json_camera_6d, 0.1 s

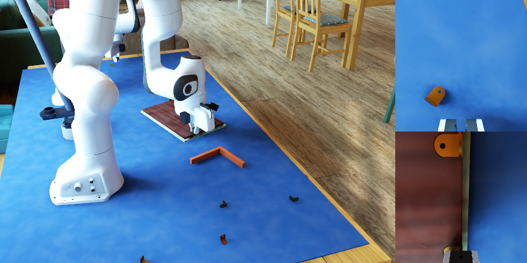R -11 -7 1505, 3 87 49, 60 38 -71, 0. L -448 -403 2230, 2 88 48, 23 -47 85, 9. Camera 758, -2 -87 -49
{"right": {"position": [-0.011, -0.007, 1.505], "rotation": [0.800, -0.314, 0.512, 0.599, 0.375, -0.707], "gripper": 0.000}, "left": {"position": [-0.448, -0.403, 2.230], "rotation": [-0.973, -0.092, 0.213, 0.230, -0.474, 0.850], "gripper": 0.009}}

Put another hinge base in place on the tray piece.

{"right": {"position": [-0.012, -0.008, 1.506], "rotation": [0.799, -0.341, 0.496, 0.599, 0.374, -0.708], "gripper": 0.000}, "left": {"position": [-0.449, -0.396, 2.233], "rotation": [-0.973, -0.093, 0.211, 0.230, -0.474, 0.850], "gripper": 0.009}}
